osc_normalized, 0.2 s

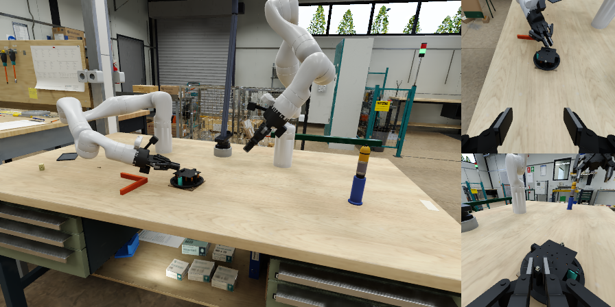R 428 -77 70, -44 84 -31, 89 47 0, 13. L 471 236 200, 0 -61 -79, -100 0 0, 76. Camera 1278 377 410, -93 -24 -29, -26 96 3

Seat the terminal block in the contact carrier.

[0.000, 0.000, 0.006, 0.000, 0.000, 0.000, 0.69, 0.000, 0.000, 0.000, 0.000, 0.000, 0.000, -0.77]
